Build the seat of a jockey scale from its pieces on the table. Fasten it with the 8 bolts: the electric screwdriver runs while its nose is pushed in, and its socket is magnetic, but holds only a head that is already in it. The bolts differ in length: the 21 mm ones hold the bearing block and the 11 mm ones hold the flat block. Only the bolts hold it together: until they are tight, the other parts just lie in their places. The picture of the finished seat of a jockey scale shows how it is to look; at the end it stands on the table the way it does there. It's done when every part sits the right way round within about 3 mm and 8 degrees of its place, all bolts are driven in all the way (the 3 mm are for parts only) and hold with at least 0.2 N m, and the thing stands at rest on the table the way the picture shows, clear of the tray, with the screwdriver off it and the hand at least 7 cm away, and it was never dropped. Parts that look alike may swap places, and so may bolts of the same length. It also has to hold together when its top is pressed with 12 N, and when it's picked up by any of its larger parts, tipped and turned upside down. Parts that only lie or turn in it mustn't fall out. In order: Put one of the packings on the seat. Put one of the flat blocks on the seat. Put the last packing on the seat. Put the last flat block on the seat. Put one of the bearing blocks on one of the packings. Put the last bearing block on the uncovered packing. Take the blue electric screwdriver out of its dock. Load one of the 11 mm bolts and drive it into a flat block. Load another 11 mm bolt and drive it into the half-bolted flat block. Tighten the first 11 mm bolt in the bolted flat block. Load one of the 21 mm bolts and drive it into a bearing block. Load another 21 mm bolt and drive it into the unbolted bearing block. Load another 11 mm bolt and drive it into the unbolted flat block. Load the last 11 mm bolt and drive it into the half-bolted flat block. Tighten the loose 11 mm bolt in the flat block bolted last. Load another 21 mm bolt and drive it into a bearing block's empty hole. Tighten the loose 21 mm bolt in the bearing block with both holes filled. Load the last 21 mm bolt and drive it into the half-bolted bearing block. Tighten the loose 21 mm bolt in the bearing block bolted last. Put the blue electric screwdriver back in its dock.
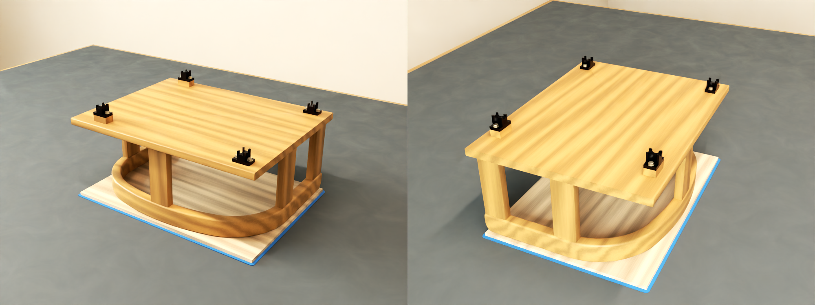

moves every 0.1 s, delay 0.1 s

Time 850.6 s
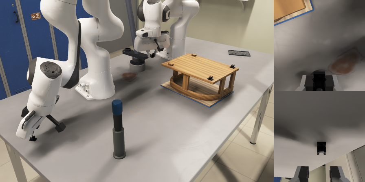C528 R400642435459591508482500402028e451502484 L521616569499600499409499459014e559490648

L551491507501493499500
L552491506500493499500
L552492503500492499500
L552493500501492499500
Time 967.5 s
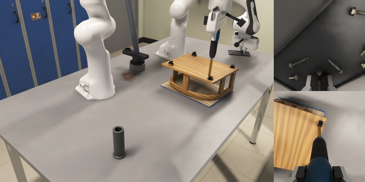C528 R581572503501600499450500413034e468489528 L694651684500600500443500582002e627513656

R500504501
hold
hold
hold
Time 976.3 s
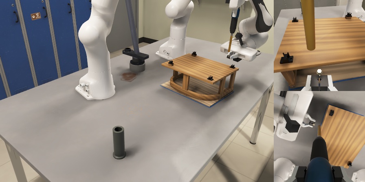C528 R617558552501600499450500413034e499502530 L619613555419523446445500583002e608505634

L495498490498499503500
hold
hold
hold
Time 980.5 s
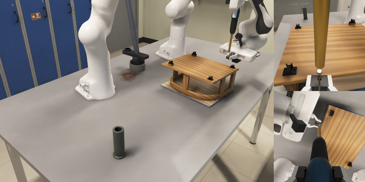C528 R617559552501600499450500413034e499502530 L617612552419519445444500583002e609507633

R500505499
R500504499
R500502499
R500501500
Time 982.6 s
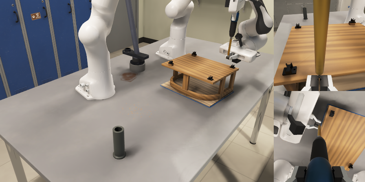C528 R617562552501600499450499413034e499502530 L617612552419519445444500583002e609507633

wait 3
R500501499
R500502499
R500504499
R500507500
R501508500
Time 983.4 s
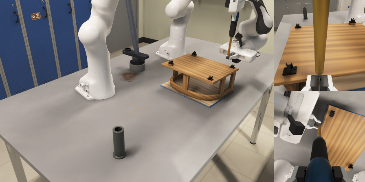C528 R617563552501600499450500413034e499502530 L617612552419519445444500583002e609507633

R501507500
R501506500
hold
R500502500
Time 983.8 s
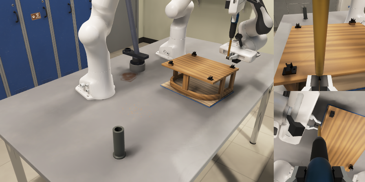C528 R617564552501600499450499413034e499503530 L617612552419519445444500583001e609507633

R500500499
R499499499
R499499499
hold
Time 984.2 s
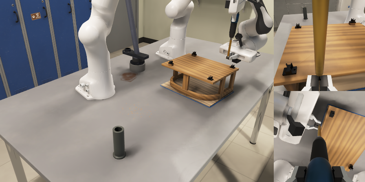C528 R617563552501600499450500413034e499503530 L617612552419519445444500583001e609507633

hold
hold
hold
hold
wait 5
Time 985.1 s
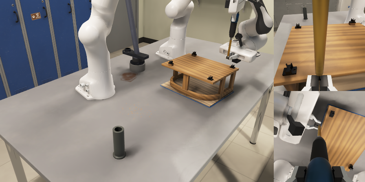C528 R617563552501600499450500413034e499502530 L617612552419519445444500583001e609507633

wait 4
L500499500500500500515
L500499500500500500513
hold
hold
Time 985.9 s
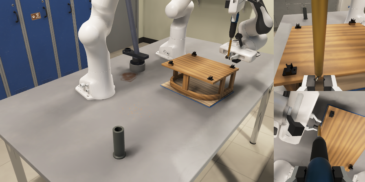C528 R617564552501600499450500413034e499502530 L617612552419519445444500583016e609507633

R501497500
R500496500 L502501502
R499496499 L505501503
R497496495 L510500507
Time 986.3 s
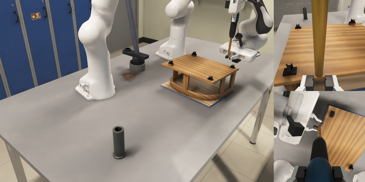C528 R617563552501600499450500413034e499502530 L617612552419519445444500583014e609507633

R493496489 L513499511499500499500
R487497480 L519499518495501494500
R481498472 L522500524491503488500
R477499464 L524503530485506480500
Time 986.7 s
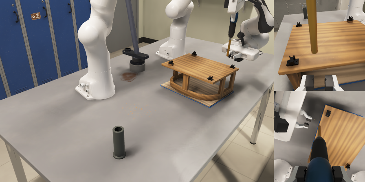C528 R614562548501600499450500413034e495500529 L623612556419520445444504583014e610507635

R475500461 L522507534481509474500
R475501459 L521511538478512470500
R474501460 L521512539478514469500
R474501459 L521512539478516468500
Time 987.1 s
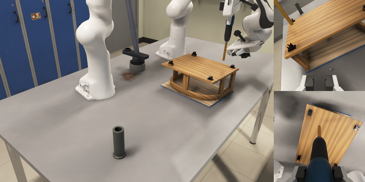C528 R604563532502600499450500413034e484494527 L632614570422533447463544582014e610504640

R474501459 L521511539478517468496
R475502460 L520511538479519469500
R475502461 L520511538480521470500
R477501464 L521511539481523470500
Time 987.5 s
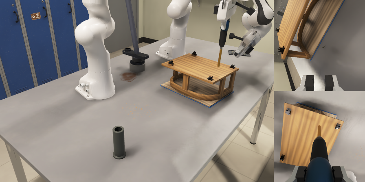C528 R593564515502600499450500413034e474491527 L641619587429551451510576564011e608501645

R481500470 L521512540482524470500
R487500479 L521512540483525471500
R491500487 L521512540484527472500
R496499494 L522511540485528473500
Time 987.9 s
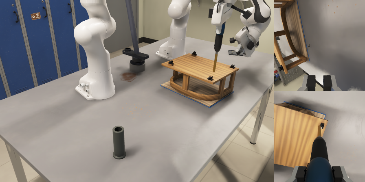C528 R585565502501600500450500413034e469489527 L650624603438566458561574528010e607499650

L522510539486530474500
L522511539488531475500
L521512539489532475500
L521512539490533476500
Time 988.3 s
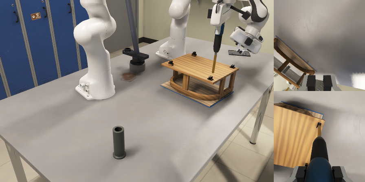C528 R584565501501600499450500413034e468489527 L660628620450579466586546480010e607498654

L521512539491534477500
L521512539493535479500
L520511539494536479500e504502504
L521511540495537480500
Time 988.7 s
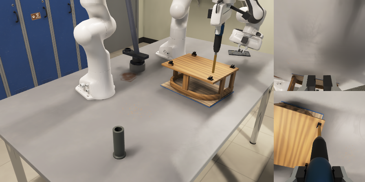C528 R584565501501600499450500413034e468489527 L669633636463590475574512434010e609499657

L521511539497537481500
L522511539499538482500
L522511539500539483500
L521512540501539485500
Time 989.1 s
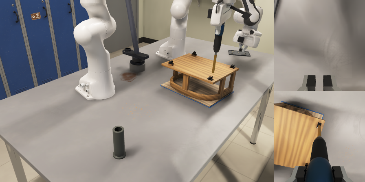C528 R584565501501600499450500413034e468489527 L678638653478597485527492404010e611500660

L521512540503538486500
L519511536504535487500e512508520
L517509531504530490500e510507531
L512506521503521493500
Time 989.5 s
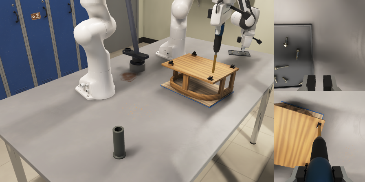C528 R584565501501600499450500413034e468489527 L687642669493600496470494405010e616503666

L508503512502512495500
L504501505501505497500
R500499500 L501501502500501499500
hold
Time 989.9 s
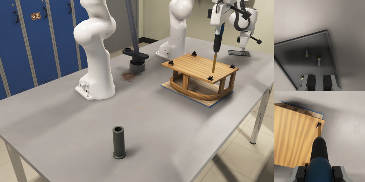C528 R584565501501600499450500413034e468489527 L690644676500600500449500414010e618505673

hold
hold
L500500500
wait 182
L500499500
L500497500e498499505
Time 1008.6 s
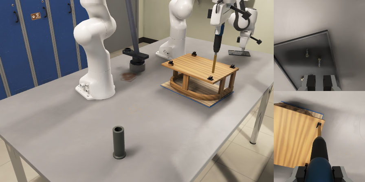C528 R584565501501600499450500413034e468489527 L690644676500600500450500414010e618505674

L499495498
L495493493500497500500e493495504
L491492484499495501500
L485493476499492501500e489492498
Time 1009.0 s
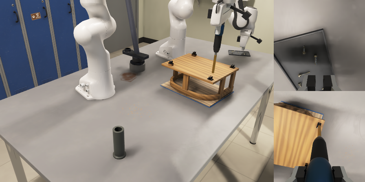C528 R584565501501600499450500413034e468489527 L689642674500600500452500412010e616503675

L480495467499490501500
L476498462499487501500
L476499458499486501500
L475499458499486502500
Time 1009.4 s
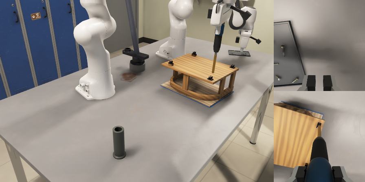C528 R584565501501600499450500413034e468489527 L680640659499600499467498406010e612500672

L475499457499487502505
L475499457499487502500
L475499457499487502500
L475499458499487502497
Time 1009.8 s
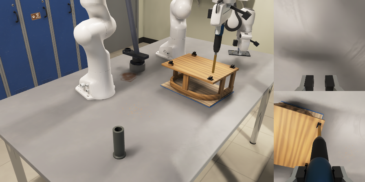C528 R584565501501600499450500413034e468489527 L669640642497600497487497401015e608497665

L475499457499487502500
L475500457500487502500
L476499458500486502500
L475499458499487502500
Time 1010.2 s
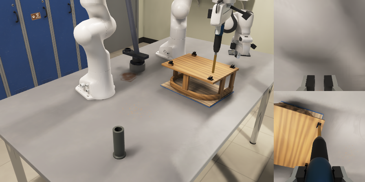C528 R584565501501600499450500413034e468489527 L659639624495600496508496400012e604496658

L475499458499487502500
L475499457499487502500
L475499457500487502500
L475500457500487502500
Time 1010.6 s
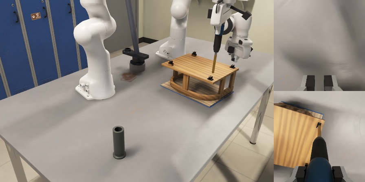C528 R584565501501600499450500413034e468489527 L648639606493600494528496404012e601496652

L474500457499487502500
L474499457499487502500
L475498456500487502500
L475499457500486502500
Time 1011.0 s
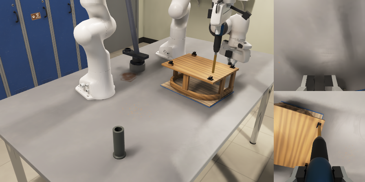C528 R584565501501600499450500413034e468489527 L637638588492599493547497412012e599497645

L475499459500487502500
L477499463500488502500
L480499467499490502500
L486499477499493502500
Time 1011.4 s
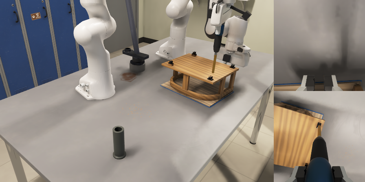C528 R584565501501600499450500413034e468489527 L627638571490599492564500423012e598498638

L492499485499496501500
L496500493
L499500497500500500500
L500500500
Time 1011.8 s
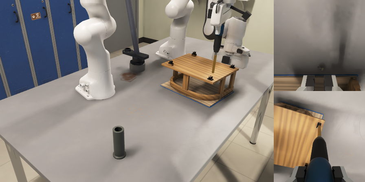C528 R584565501501600499450500413034e468489527 L624638566490599490568500427012e597499635

hold
hold
hold
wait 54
L499501498499500501488
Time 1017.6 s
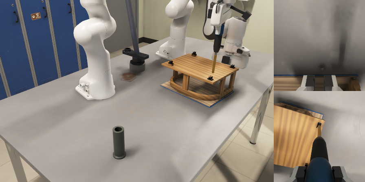C528 R584565501501600499450500413034e468489527 L624638566490599491568500426012e597500635

L497504496496500504500
L494508493493500508500
L490512490490500511500
L487514487488500513500e536518505
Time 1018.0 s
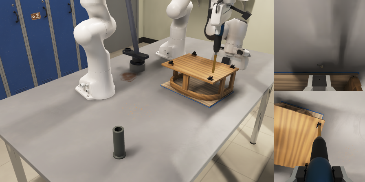C528 R584565501501600499450500413034e468489527 L622640563482597484568500426000e601501635

L487514487488500513500
L489512488490500511500
L490511490492500509500
L491508491494500506500
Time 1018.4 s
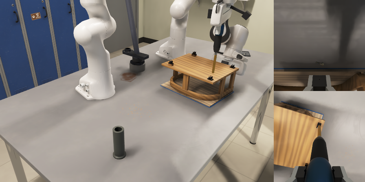C528 R584565501501600499450500413034e468489527 L617645558467589470567500426000e616509638

L492506493496499504500
L492504493
L492504493499500501500
L493503494
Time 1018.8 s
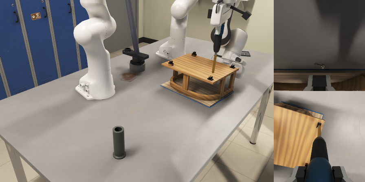C528 R584565501501600499450500413034e468489527 L613648555463586465568500427000e623515639

L496503497
L499504498
L499504499
L500504500
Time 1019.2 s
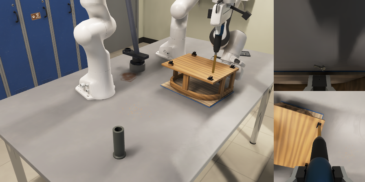C528 R584565501501600499450500413034e468489527 L612649554462586465568500426000e624517637

L500503500
hold
L500502500
hold
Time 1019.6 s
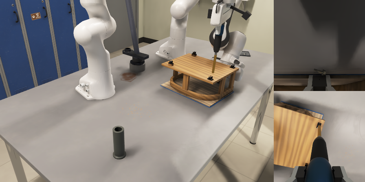C528 R584565501501600499450500413034e468489527 L612650554462586465568500426000e624518637

L500502500
L500501500
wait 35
L501500501
hold
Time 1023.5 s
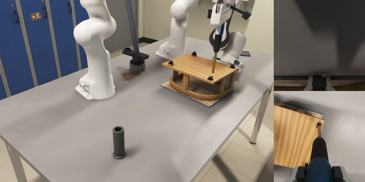C528 R584565501501600499450500413034e468489527 L612651554462586465568500426000e625518637

L502499502
L502499502
L503499502
L503500502
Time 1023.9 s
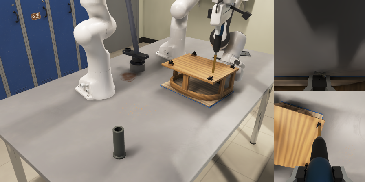C528 R584565501501600499450500413034e468489527 L612651554462586465568500426000e625518637

L504500502
L503500502
L503499502
L502500502
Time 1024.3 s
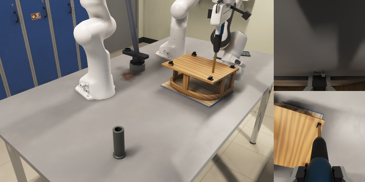C528 R584565501501600499450500413034e468489527 L613651555462586465568500426000e625518638

L502500502
hold
hold
hold
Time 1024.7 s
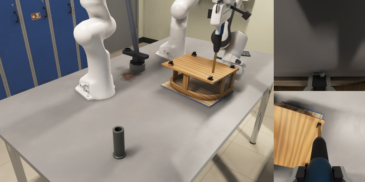C528 R584565501501600499450500413034e468489527 L614651556462586465568500426000e625518639

hold
hold
hold
hold
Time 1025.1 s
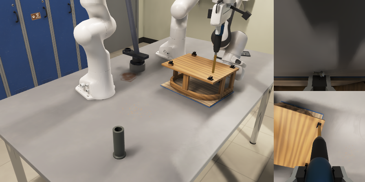C528 R584565501501600499450500413034e468489527 L614651556462586465568500426000e625518639

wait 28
L501500501
L502500502501500499500
L503500503502500498500
L504500504503500496500
L506501507505500494500
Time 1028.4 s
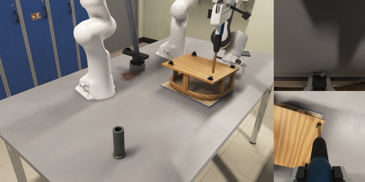C528 R584565501501600499450500413034e468489527 L615651557464587467568500426000e624517638

L507502508507500493500
L508502509508500492500
L509502509509500491500
L510503509509500490500
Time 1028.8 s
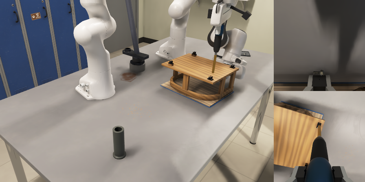C528 R584565501501600499450500413034e468489527 L618651560473593475568500426000e616512633

L510503510509500490500
L511503511508500491500
L510503510507500493500
L511503510506500494500
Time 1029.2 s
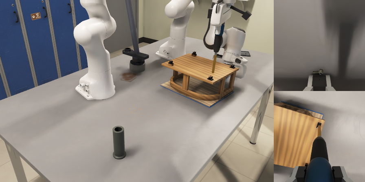C528 R584565501501600499450500413034e468489527 L623651564485598487568500426000e605508626

L511503511504500495500
L511503511503500496500
L510503511502500497500
L509503510502500498500
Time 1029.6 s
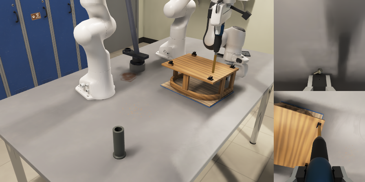C528 R584565501501600499450500413034e468489527 L627651568492599492567500426000e601507625

L509503510
L507503508
L507503507501499500500
L505503505
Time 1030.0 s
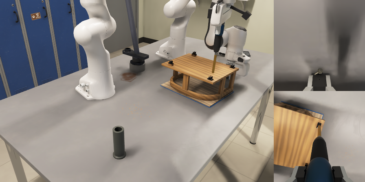C528 R584565501501600499450500413034e468489527 L630651571493600493567500426000e601507625

L504503505
L503503504500500500500
L502503503
hold
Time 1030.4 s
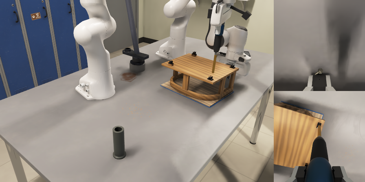C528 R584565501501600499450500413034e468489527 L632651572494600494568500427000e601507626

hold
hold
hold
L500503501
